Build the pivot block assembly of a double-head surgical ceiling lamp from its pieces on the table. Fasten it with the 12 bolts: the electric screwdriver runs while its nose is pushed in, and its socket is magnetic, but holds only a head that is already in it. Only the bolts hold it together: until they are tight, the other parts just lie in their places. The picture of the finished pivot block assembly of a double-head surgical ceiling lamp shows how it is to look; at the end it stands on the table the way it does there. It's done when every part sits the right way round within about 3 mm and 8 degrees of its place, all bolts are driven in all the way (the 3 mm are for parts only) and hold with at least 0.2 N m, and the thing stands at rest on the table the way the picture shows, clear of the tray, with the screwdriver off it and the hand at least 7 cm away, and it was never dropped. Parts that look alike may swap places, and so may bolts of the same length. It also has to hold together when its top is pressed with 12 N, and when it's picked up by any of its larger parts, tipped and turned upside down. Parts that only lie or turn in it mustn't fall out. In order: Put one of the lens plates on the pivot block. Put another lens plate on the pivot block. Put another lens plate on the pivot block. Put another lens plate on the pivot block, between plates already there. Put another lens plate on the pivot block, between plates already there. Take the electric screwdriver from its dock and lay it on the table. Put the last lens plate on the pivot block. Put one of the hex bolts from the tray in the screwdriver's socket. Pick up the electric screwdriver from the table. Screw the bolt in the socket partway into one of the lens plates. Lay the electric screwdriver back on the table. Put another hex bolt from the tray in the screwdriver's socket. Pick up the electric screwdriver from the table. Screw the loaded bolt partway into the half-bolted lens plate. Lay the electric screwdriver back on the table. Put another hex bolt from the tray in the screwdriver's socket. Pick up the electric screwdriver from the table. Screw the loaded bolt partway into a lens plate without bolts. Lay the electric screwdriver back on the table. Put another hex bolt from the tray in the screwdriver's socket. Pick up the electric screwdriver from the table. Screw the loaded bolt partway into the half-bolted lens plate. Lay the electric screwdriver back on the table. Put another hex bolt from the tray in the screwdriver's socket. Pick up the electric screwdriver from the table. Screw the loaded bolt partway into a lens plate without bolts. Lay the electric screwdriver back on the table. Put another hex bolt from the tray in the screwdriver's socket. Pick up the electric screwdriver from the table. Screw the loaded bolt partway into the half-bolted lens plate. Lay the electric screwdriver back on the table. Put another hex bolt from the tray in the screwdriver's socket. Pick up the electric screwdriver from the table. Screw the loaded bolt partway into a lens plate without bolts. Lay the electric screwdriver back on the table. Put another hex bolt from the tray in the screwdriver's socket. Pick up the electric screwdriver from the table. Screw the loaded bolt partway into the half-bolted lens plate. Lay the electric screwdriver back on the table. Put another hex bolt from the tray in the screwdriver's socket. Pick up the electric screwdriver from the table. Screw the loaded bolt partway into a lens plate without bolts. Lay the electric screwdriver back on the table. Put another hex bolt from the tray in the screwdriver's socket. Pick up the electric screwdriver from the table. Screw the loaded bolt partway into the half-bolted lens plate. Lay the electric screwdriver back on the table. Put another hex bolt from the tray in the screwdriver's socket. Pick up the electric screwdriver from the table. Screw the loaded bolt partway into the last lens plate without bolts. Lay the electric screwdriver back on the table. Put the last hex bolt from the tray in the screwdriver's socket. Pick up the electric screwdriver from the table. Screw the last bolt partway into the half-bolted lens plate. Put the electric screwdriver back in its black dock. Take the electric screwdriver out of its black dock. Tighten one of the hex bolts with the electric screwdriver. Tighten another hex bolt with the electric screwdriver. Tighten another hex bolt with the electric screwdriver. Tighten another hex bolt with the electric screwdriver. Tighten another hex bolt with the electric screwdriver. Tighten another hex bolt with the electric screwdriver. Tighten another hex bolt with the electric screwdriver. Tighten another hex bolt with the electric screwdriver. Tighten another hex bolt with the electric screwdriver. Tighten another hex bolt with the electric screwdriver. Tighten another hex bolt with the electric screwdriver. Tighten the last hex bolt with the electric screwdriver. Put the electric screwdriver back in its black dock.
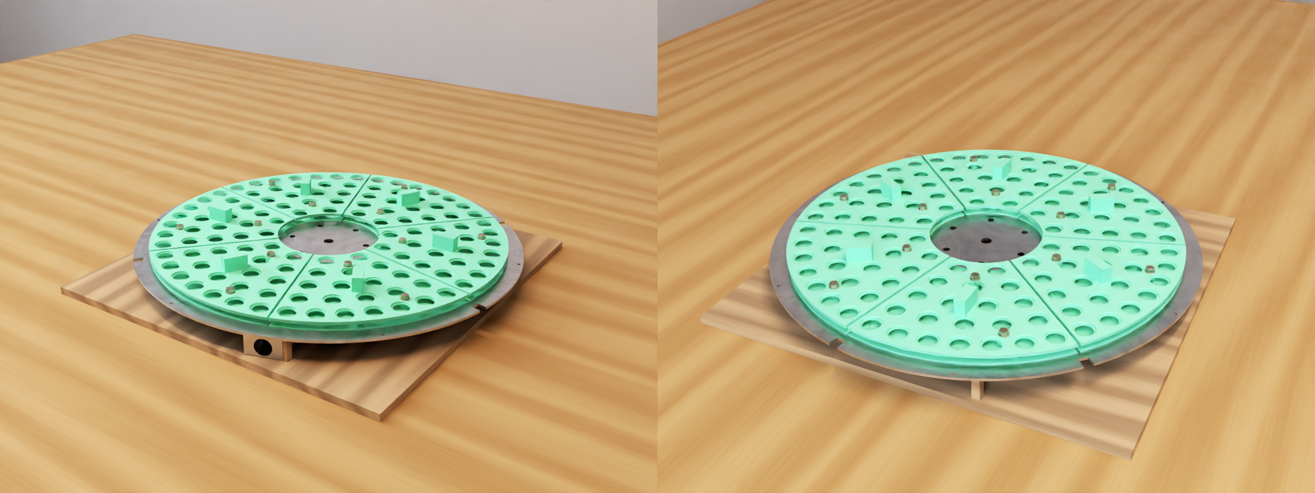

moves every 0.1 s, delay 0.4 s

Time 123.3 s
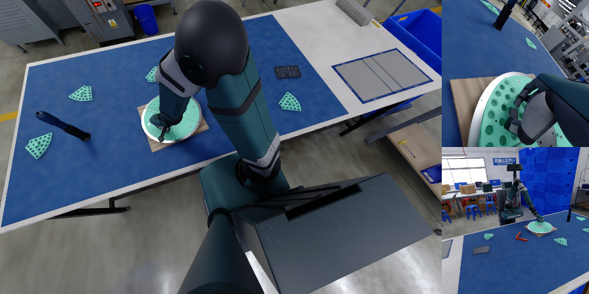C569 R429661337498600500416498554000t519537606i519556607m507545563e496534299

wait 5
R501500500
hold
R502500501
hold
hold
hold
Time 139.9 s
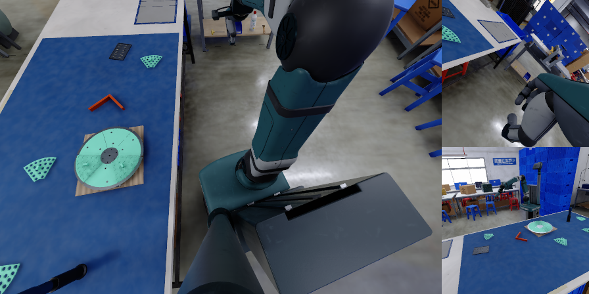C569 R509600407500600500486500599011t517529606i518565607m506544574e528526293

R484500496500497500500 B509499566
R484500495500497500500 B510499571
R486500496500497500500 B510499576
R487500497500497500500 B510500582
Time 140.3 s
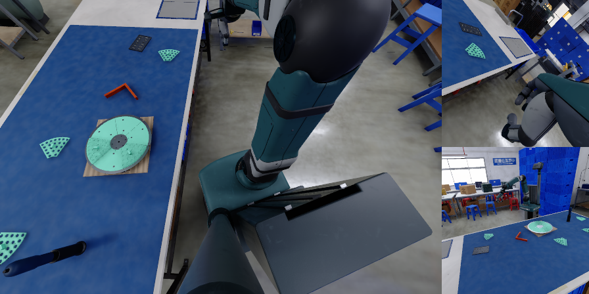C569 R502600405500600500481500598011t517529606i518565607m506544574e527526293

R488499496 B511500585
R489500497500498501500 B512500587
R492500498 B513500589
R493500497500499500500 B513500592
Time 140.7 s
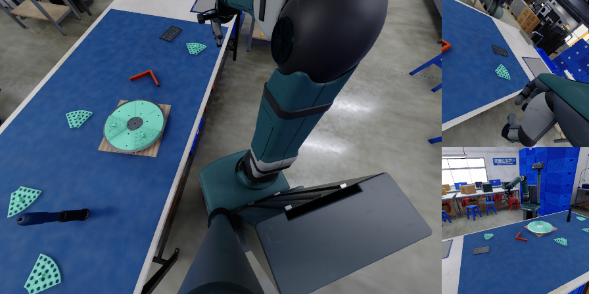C569 R496600403500600499476501597011t517529606i518565607m506544574e527526293

R495500498500499500500 B512500593
R496500499500499500500 B512500592
R499499499 B512500589
R501500500 B512500589
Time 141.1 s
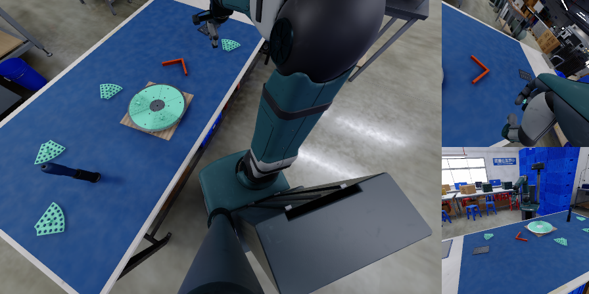C569 R492600402500600500474500596011t517529606i518565607m506544574e526526293

R502500501500501500500 B512500586
R504500501 B512500583
R506500502500501500500 B511500579
R508500502500502500500 B510500574
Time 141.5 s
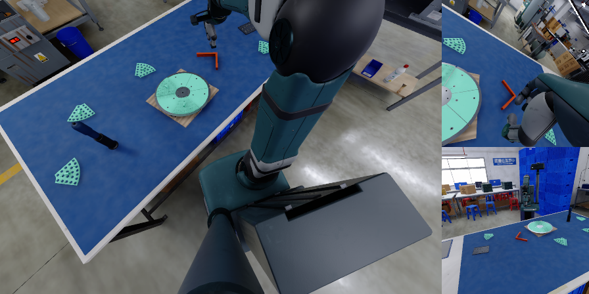C569 R490600402500600500472500596011t517529606i518565607m506544574e526526293

R510499502500502500500 B509499568
R512500504500502500500 B509499562
R513500504500503500500 B508499556
R514500504500503500500 B507499549
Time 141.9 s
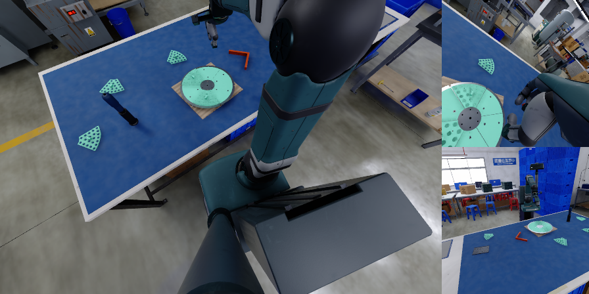C569 R492600402500600499474501597011t517529606i518565607m506544574e525526293

R515500504500503500500 B506499541
R517500504500503500500 B505499532
R519500505500504500500 B504499524
R520500504500504500500 B503499516
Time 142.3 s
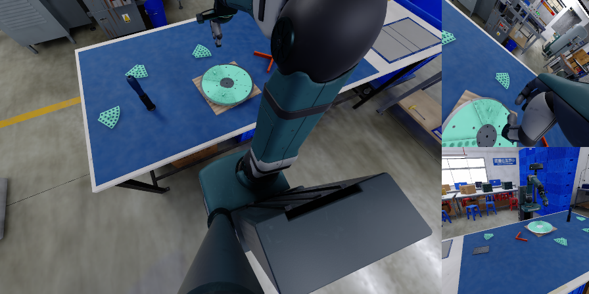C569 R496600404500600499477501597011t517529606i518565607m506544574e527526293

R520500504500504500500
R520500504500504500500
R518500504501503500500
R512500502500502500500
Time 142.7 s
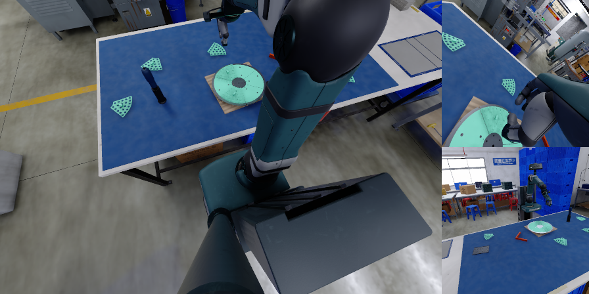C569 R503600405500600499482501598011t517529606i518565607m506544574e527526293

R506500501500501500500
hold
R502500500
R501500500
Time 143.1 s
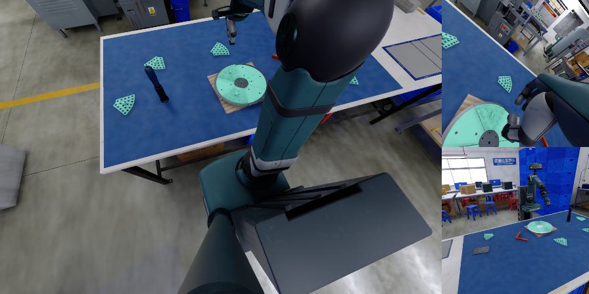C569 R511600407500600500488500599011t517529606i518565607m506544574e528526293

R500500500
hold
hold
B500500500
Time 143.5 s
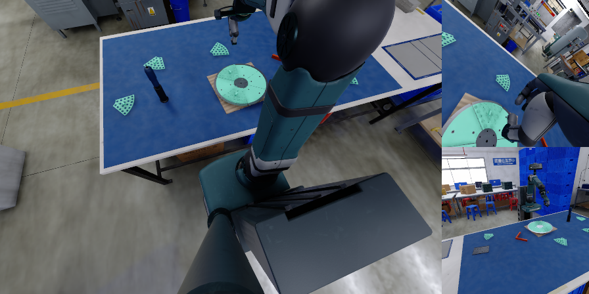C569 R512600407500600500489500599011t517529606i518565607m506544574e528526293

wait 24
B502500500
R501500500 B511500498
R503500501500501500500 B526500495
R504501503 B540500494
B547500495
B543500495
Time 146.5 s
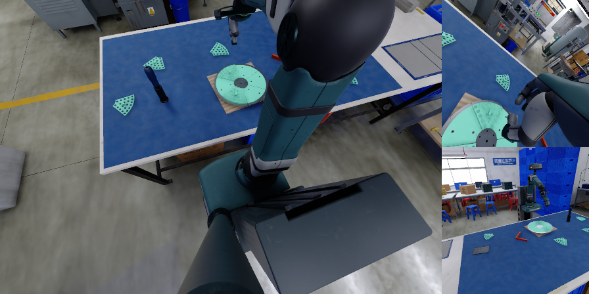C569 R512600407500600500489500599011t517529606i518565607m506544574e528526293

R500500500 B531500496
R499499498 B515501499
R496498497500499500500
hold
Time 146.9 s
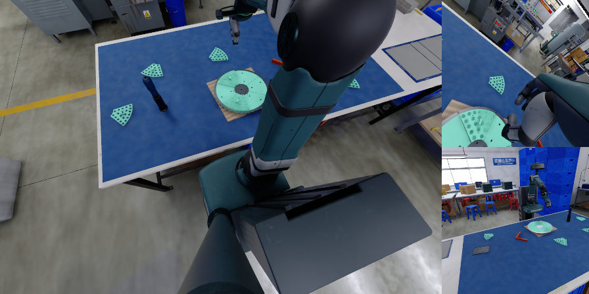C569 R513600407500600500490500599011t517529606i518565607m506544574e529526293

hold
R501501501
hold
hold
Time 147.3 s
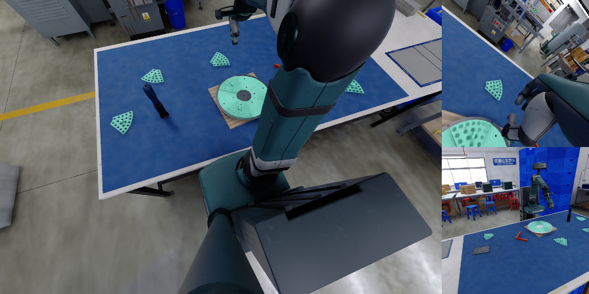C569 R513600407500600500489500599011t517529606i518565607m506544574e529526293

hold
R499500500
hold
R500500500 B500500500
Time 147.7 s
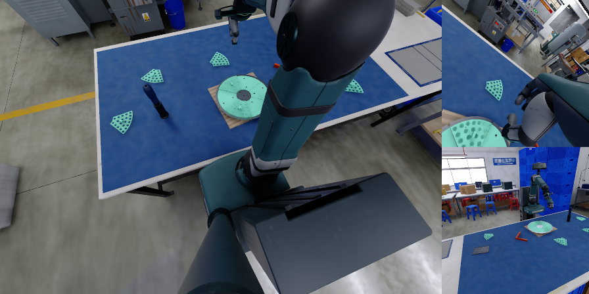C569 R512600407501600500489500599011t517529606i518565607m506544574e528526293

hold
hold
hold
hold
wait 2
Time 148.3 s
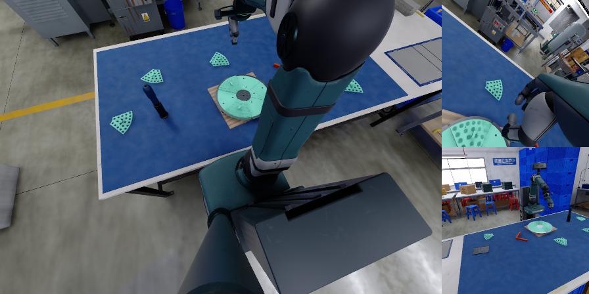C569 R512600407501600500489500599011t517529606i518565607m506544574e528526293

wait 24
R499503503
R498508509500499500500
R496517518500498499500
R493525528500497499500
R491531535501497499500
R490533538501497499500
R490534539501497499500
R491534540501497499500
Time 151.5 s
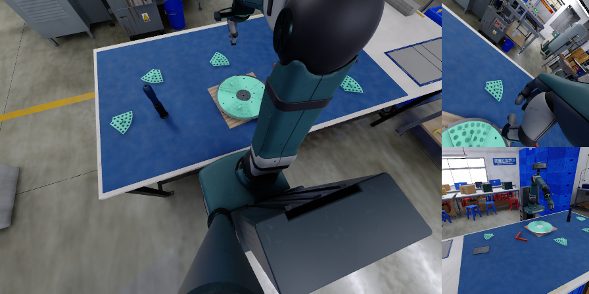C569 R511603411501600500487501599011t517529606i518565607m506544574e528527298

R491534540501497499500
R490534539501497499500
R489535539501497499500
R489535539501497499500
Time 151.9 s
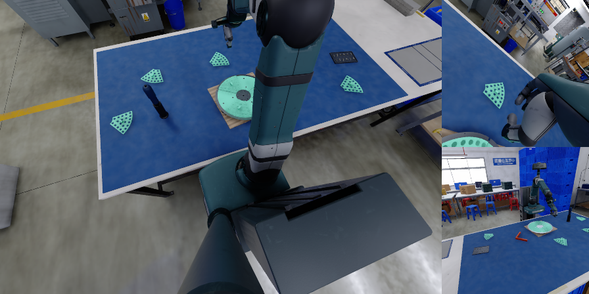C569 R508617426503600500483501599011t517529606i518565607m506544574e525533316

R490534539502497499500
R489534538502497499500
R490533534
R492531527501498499500
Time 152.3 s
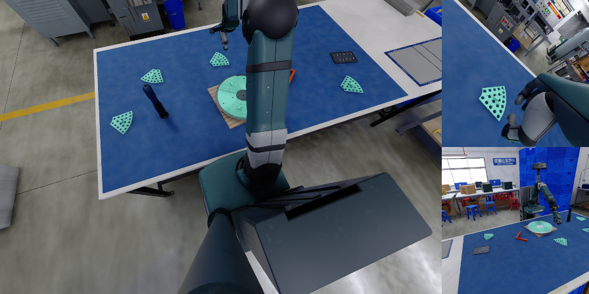C569 R504631443505600500479501598011t517529606i518565607m506544574e522545334

R495529519
R497528511
R498525505
R499518501
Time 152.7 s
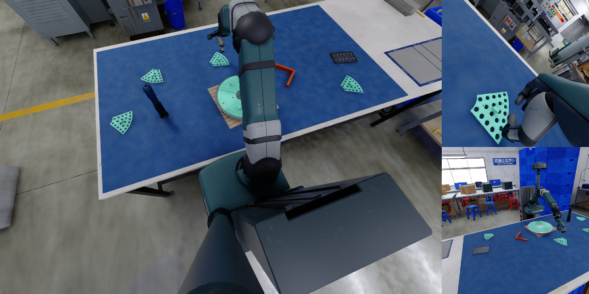C569 R500646458507600500476501597011t517529606i518565607m506544574e520562348

R500510500
R500505500
hold
hold
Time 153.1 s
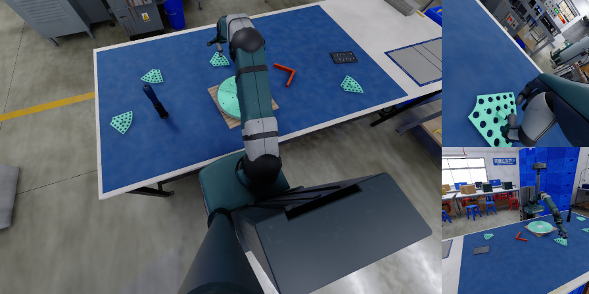C569 R499658464508600501475501597011t517529606i518565607m506544574e518573354

hold
hold
hold
hold
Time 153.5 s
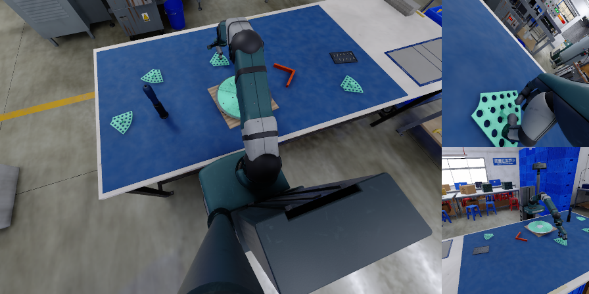C569 R499660464508600501475501597011t517529606i518565607m506544574e518574355

R501503500
R501508499
R501512499
R501511499
R501510500
R501509500
R500507500
